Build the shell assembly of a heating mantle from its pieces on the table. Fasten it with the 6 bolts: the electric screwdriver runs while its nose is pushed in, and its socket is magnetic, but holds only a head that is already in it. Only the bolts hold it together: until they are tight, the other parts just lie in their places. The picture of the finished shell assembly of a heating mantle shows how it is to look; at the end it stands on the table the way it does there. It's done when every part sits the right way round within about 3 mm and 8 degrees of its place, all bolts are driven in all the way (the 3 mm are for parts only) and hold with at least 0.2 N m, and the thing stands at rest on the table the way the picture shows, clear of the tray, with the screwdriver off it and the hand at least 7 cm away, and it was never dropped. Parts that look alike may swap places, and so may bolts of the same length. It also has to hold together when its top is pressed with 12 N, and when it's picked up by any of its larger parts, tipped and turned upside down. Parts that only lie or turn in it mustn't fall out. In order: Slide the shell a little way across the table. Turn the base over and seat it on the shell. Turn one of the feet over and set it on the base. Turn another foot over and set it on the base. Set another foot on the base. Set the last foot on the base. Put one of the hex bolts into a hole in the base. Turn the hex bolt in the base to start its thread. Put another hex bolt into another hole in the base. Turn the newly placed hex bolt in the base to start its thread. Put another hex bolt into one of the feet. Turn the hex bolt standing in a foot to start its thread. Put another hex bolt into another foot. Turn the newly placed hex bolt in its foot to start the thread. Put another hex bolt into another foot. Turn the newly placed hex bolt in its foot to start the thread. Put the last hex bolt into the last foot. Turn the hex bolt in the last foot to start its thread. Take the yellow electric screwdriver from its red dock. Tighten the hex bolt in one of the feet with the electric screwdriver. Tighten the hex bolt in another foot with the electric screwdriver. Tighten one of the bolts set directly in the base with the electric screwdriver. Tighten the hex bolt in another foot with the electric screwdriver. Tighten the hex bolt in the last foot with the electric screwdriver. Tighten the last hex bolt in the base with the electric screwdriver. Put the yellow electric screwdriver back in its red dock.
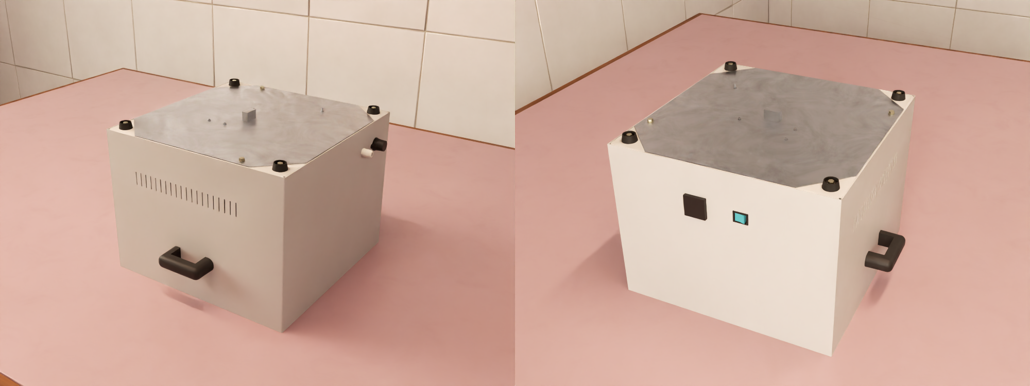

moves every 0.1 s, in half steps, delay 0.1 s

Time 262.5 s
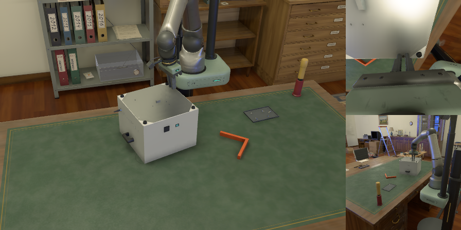C534 R505712620512599510441499581010e519621695

R500500500500500500497
hold
hold
R500500500500500500507
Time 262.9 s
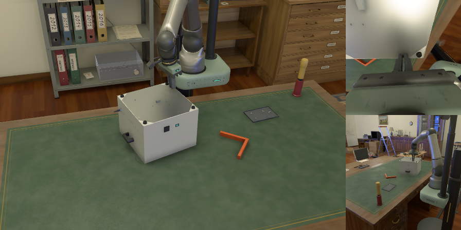C534 R505712620512599510441499581005e519621695

hold
hold
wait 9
R500500500498500501506
R500500500494500508500
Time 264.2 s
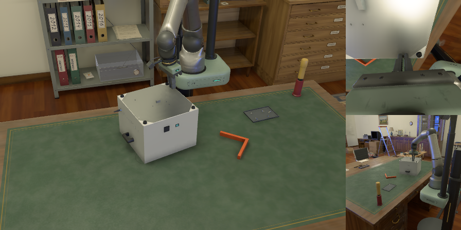C534 R505712620512599510441499581005e519621695

R501500502490500516500
R501500502488500517500
R501500502489490515500
R500502500494468508500
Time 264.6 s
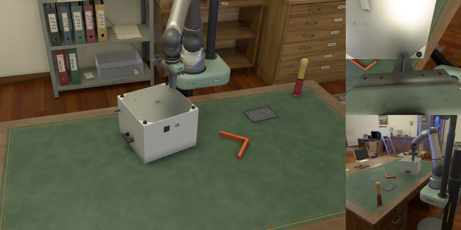C534 R505712620501600502441499580005e522619699

R502502499498448501500
R500504500500440500500
R501504502500464500500
R501504502500524500500
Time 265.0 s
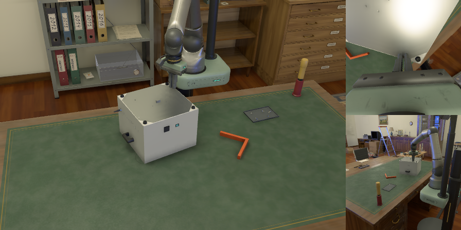C534 R505712620498600499416499554005e522618701

R501504502502570499500
R501504502502588499500
R500504500502592499500
R500504500500590500500
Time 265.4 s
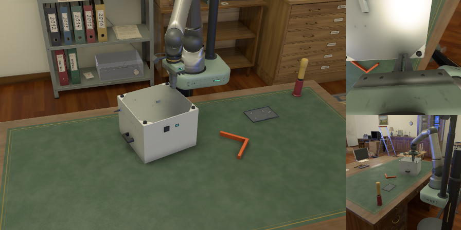C534 R505712620499600501453499588005e523618701

R500504500500590500500
R500504500502592499500
R500504500502592499500
R500504497500592500500
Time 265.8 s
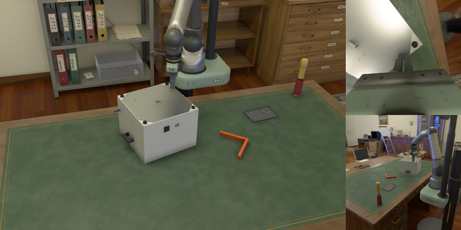C534 R505712620500600502520498598005e525618701

R502504499500590500500
R502504499500590500500
R502504499500590500500
R502504499500592500500
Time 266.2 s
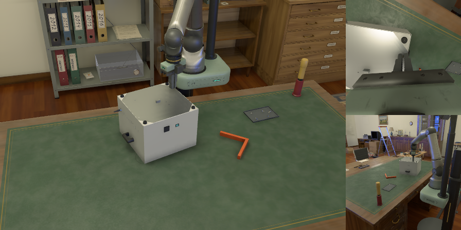C534 R505712620500600502578499563005e527618700

R502504499499592498500
R502504499499590498500
R502504499500590500500
R502504499502590499500
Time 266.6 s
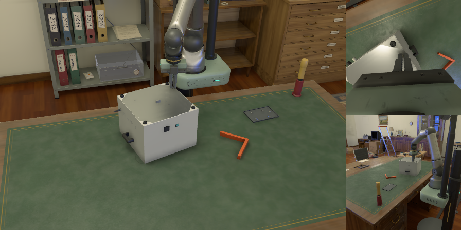C534 R506712620501600501600499499005e529618700

R502504499499592498500
R500504500500592500500
R500504500500590500500
R500504500500590500500
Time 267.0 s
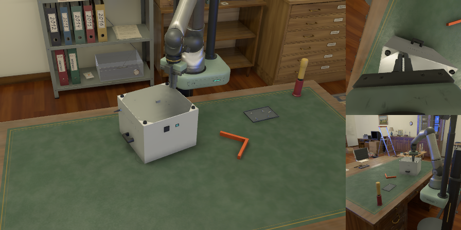C534 R506712619502600500570499429005e532618699

R500504500500590500500
R499504498500592500500
R500504500500592500500
R500504500500590500500
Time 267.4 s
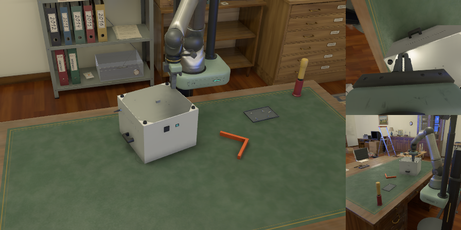C534 R505712619502600499517499402005e533618698

R500504500500590500500
R498504501500590500500
R498504501502590499500
R498504501502592499500
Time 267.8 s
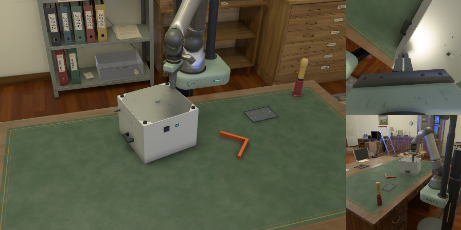C534 R505712619501600498451499413005e536619698

R498504501501592502500
R498504501501592502500
R498504501500590500500
R498504501500590500500
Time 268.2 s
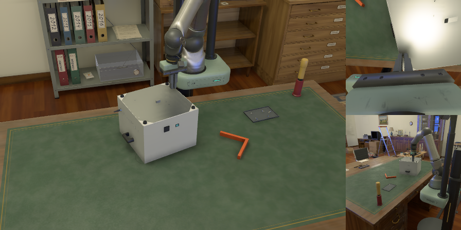C534 R505712619500600498407499464005e539620696

R500504503503588500500
R501504502503560500500
R501504502500524500500
hold
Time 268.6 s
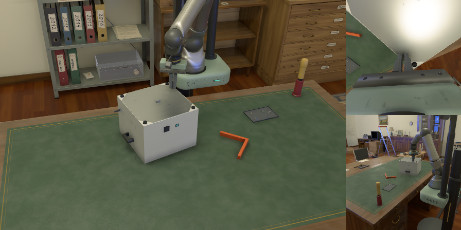C534 R505712620499600499401499515005e543621695

hold
Re492500499
R501504502503500500490
R501500502
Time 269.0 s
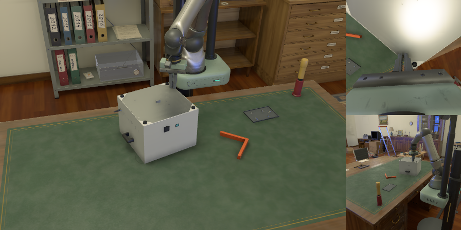C534 R505712620499600499401499516005e542620696

R501496502
R501494502
hold
hold
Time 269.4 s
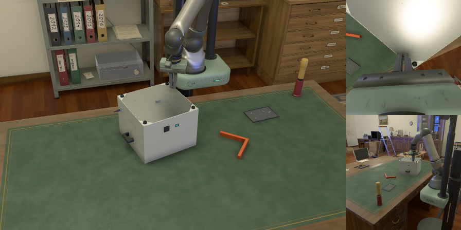C534 R505712620499600500401499516005e542620696

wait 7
R500496500500500500514
hold
hold
hold
hold
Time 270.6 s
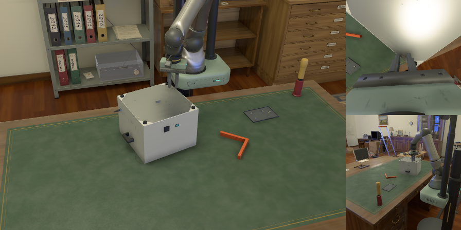C534 R505711620499600499401499516019e542620696

R501494502
R500482503
R498474501
R498472501
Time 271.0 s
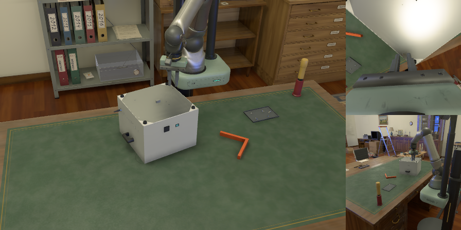C534 R505709620499600499401499516019e542620697

R500480500
hold
R500500500
hold
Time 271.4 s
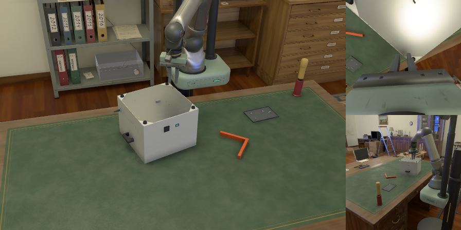C534 R505705620499600500401499516019e541619698

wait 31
R500498500
R500492500
R500484500
R500482500
R499484498
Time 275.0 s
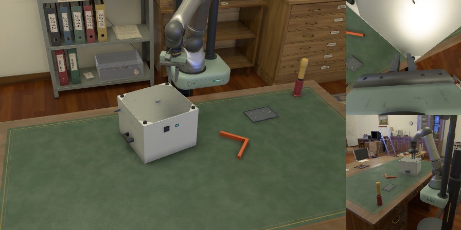C534 R505703620499600500401499516019e541619699

hold
R500498500
hold
hold
hold
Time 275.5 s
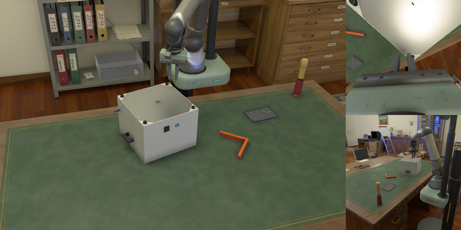C534 R505701620499600500401499516019e541619699

B500499500
B500492500
B499479500
B499464500
B500452501
